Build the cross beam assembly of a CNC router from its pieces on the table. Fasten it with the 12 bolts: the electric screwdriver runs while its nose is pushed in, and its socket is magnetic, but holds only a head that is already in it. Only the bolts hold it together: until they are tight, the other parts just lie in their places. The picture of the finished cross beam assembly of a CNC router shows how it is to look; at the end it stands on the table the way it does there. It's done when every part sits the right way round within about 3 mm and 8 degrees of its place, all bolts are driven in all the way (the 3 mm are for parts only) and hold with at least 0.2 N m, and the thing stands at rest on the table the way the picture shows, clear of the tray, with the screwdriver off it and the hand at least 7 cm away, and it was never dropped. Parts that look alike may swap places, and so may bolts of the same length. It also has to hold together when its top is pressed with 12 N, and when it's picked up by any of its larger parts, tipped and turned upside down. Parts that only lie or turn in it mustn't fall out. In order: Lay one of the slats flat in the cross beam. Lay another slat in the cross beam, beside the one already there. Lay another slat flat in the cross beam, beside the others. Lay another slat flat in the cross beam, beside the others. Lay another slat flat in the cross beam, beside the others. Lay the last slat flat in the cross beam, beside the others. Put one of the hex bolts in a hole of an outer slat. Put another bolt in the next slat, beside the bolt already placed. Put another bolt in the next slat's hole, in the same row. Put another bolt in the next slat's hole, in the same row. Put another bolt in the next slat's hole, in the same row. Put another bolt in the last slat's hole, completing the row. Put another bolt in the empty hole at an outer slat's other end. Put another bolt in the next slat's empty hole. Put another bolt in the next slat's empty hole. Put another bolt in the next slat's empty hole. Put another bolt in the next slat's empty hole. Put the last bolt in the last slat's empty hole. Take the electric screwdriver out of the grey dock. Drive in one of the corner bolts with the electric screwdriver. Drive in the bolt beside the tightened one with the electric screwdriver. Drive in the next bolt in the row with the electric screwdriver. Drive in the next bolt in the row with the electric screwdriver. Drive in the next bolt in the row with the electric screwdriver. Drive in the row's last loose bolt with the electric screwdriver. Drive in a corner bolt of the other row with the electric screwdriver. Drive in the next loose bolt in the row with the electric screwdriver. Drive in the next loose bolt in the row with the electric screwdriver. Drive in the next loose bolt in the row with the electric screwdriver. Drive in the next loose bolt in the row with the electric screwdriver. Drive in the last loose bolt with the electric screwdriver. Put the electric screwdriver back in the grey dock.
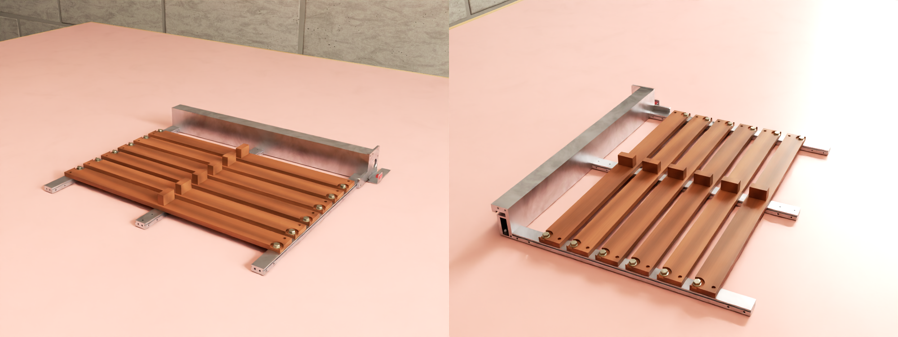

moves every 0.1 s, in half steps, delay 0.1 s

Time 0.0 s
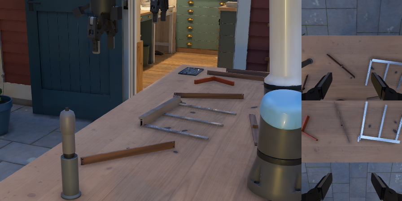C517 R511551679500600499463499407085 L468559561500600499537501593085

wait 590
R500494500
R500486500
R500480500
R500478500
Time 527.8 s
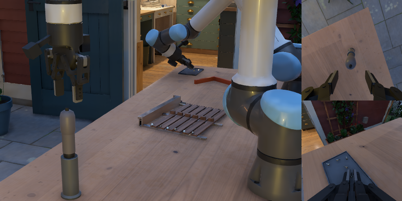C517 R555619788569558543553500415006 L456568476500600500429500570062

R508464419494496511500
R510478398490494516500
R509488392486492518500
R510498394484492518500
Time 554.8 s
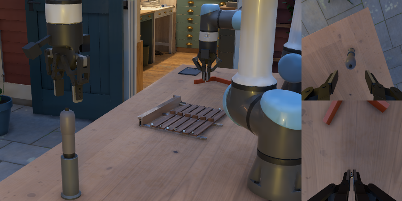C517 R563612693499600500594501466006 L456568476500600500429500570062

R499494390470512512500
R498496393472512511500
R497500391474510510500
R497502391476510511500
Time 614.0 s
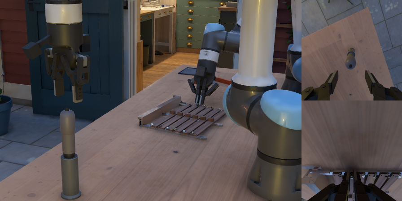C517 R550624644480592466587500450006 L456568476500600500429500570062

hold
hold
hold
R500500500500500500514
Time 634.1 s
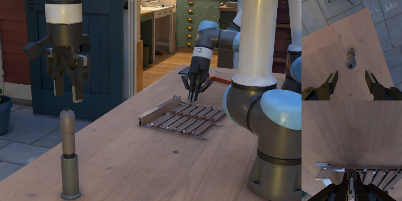C517 R544622648479591464587501450006 L456568476500600500429500570062

R500502500
R501502502
R501504502
R500504500
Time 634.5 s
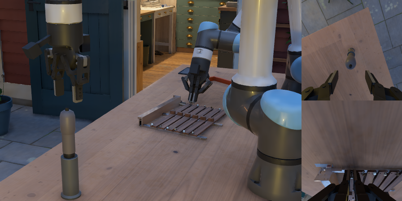C517 R544622648479591464587501450006 L456568476500600500429500570062

hold
R500502500
R500504500
R500506500
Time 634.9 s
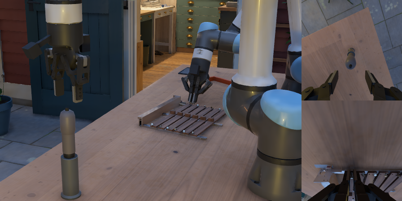C517 R544623648479591464587501450006 L456568476500600500429500570062

hold
R498502501
R500500500
R500500500
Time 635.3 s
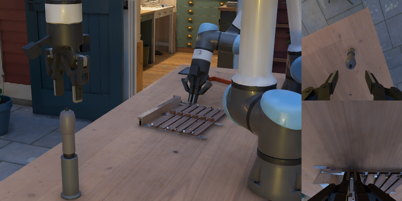C517 R544624648479591464587501450006 L456568476500600500429500570062

hold
hold
hold
hold
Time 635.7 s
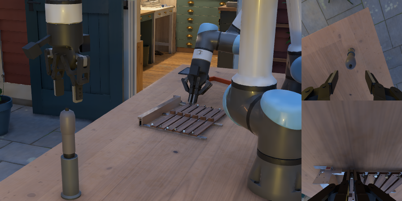C517 R544624648479591464587501450006 L456568476500600500429500570062

hold
hold
hold
hold
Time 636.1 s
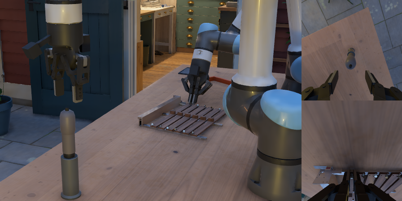C517 R544624648479591464587501450006 L456568476500600500429500570062

hold
hold
hold
hold
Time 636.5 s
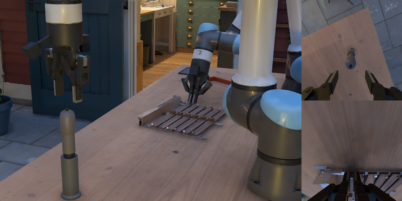C517 R544624648479591464587501450006 L456568476500600500429500570062

hold
hold
hold
hold
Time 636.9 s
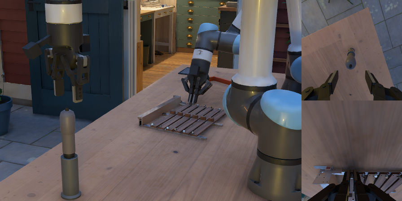C517 R544624648479591464587501450006 L456568476500600500429500570062

hold
hold
hold
hold
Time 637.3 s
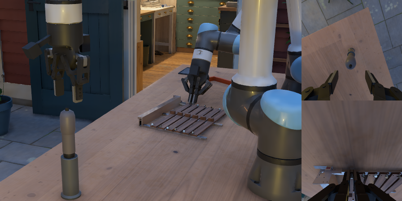C517 R544624648479591464587501450006 L456568476500600500429500570062

hold
hold
hold
hold
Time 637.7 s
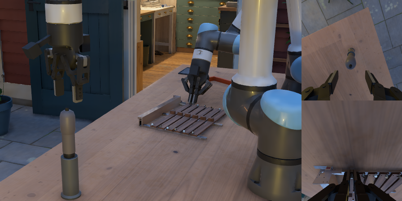C517 R544624648479591464587501450006 L456568476500600500429500570062

hold
hold
hold
hold
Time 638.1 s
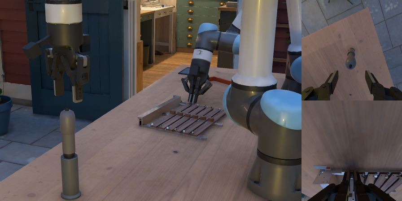C517 R544624648479591464587501450006 L456568476500600500429500570062

hold
hold
hold
hold
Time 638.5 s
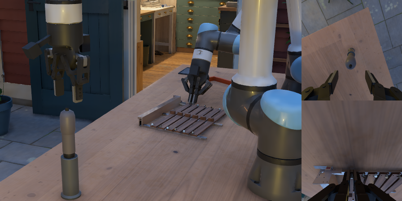C517 R544624648479591464587501450006 L456568476500600500429500570062

hold
hold
hold
hold
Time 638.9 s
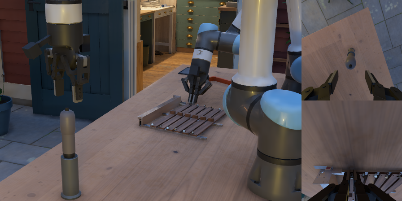C517 R544624648479591464587501450006 L456568476500600500429500570062

hold
hold
hold
hold
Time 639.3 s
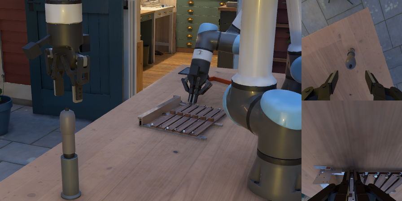C517 R544624648479591464587501450006 L456568476500600500429500570062

hold
hold
hold
hold
